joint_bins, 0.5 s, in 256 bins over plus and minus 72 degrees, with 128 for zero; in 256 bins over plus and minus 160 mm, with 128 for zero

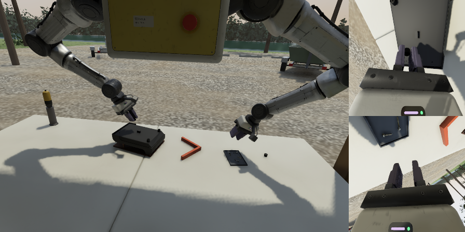R joints 7 68 -67 110 54 -19 27, 260 -302 848, 22 50 -84, -28 86 43, 26. L joints 52 62 -117 124 20 -29 148, 249 212 899, 14 -48 -87, -78 49 -39, 14. Torso joints 522. Base. Camera -574 -92 1287, 91 10 -40, 13 -99 3

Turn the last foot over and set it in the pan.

135 135 121 118 120 100 106 72 121 124 130 129 139 80 139 0 128 128 128 128
